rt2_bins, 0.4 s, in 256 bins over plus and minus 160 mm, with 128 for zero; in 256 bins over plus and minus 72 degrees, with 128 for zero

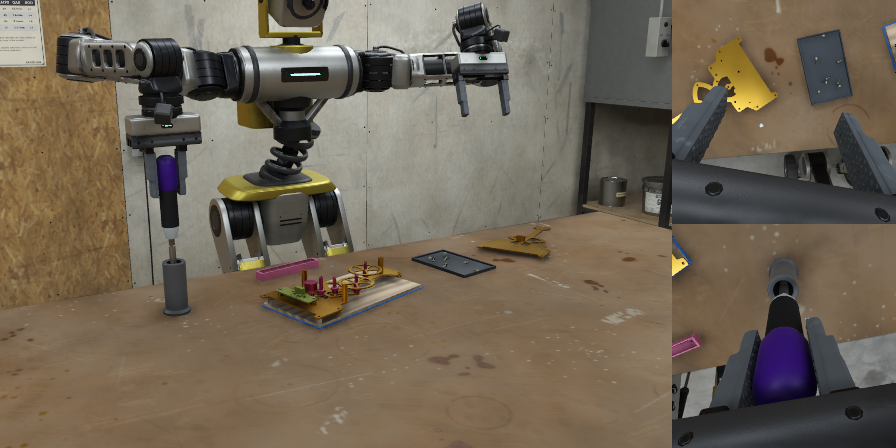R 447 -416 217, -2 1 -100, 0 -100 -1, 34. L 399 286 307, 41 -11 -91, -26 -96 0, 83. Base. Camera 1567 -702 450, -85 46 -25, 47 88 -1

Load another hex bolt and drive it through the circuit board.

0 128 127 173 128 128 128 255 128 128 128 128 128 128 63 128 128 128
